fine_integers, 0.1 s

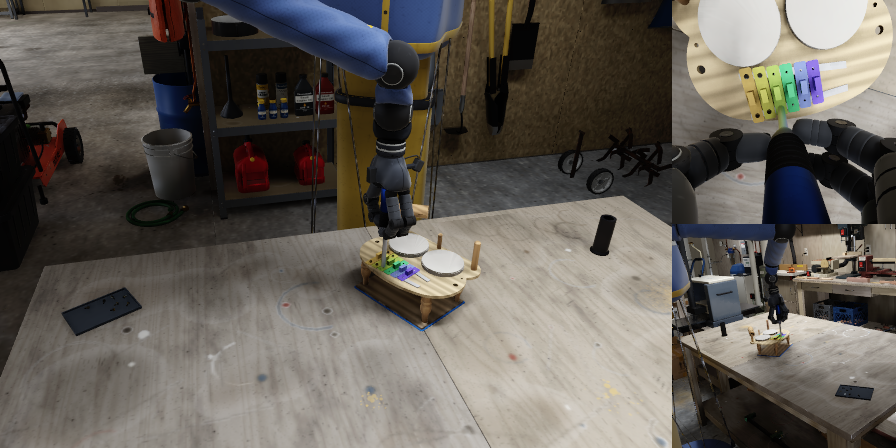R 628 162 189, 7 0 -100, 74 67 5, 14, tips 0 -20 157, 15 16 159, -15 16 160. Base. Camera 1640 344 793, -83 -24 -50, -28 96 0
62829,16150,18850,12457,28121,411,1356,0,-2018,15728,1517,1605,15931,-1517,1571,15975,0,0,0

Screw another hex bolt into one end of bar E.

62802,16127,18355,12460,28123,447,54,0,-432,14925,1517,90,15159,-1517,215,15230,3,-3,-1
